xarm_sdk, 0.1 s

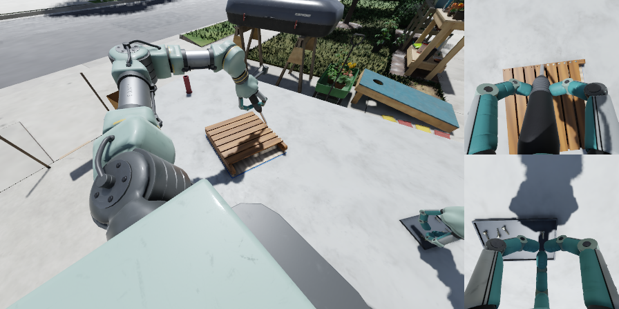R 650 -260 791, 0 -1 -100, -51 86 0, 10, tips 0 -13 133, 11 7 132, -11 7 133. L 547 458 959, 50 -15 -86, 13 -96 24, 27, tips 0 21 132, 19 -13 133, -18 -11 132. Base. Head 50 50. Camera 76 61 1351, 41 49 -77, 77 -64 0
right.set_servo_cartesian([650.1, -260.2, 790.8, -179.9, -0.4, -149.5])
right.set_gripper_position(61)
right.move_thumb(0.0, -12.8, 132.5)
right.move_index(11.4, 6.6, 132.2)
right.move_middle(-11.4, 7.0, 132.5)
left.set_servo_cartesian([547.3, 457.9, 959.3, 164.1, -27.2, 15.0])
left.set_gripper_position(164)
left.move_thumb(0.0, 21.4, 131.6)
left.move_index(18.8, -13.0, 132.8)
left.move_middle(-18.0, -10.6, 131.8)
base.move(0.0, 0.0, 0.0)
head.move(50.1, 50.5)

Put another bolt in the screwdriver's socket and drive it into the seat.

right.set_servo_cartesian([648.3, -260.4, 781.5, -179.9, -0.2, -149.3])
right.set_gripper_position(60)
right.move_thumb(0.0, -13.2, 132.6)
right.move_index(11.2, 6.6, 132.2)
right.move_middle(-11.1, 6.9, 132.6)
left.set_servo_cartesian([546.9, 457.7, 960.4, 164.1, -27.2, 14.9])
left.set_gripper_position(75)
left.move_thumb(0.0, 6.1, 120.9)
left.move_index(-0.3, 3.8, 115.8)
left.move_middle(-1.2, -2.5, 120.8)
base.move(-0.1, 0.0, 0.0)
head.move(49.9, 50.5)
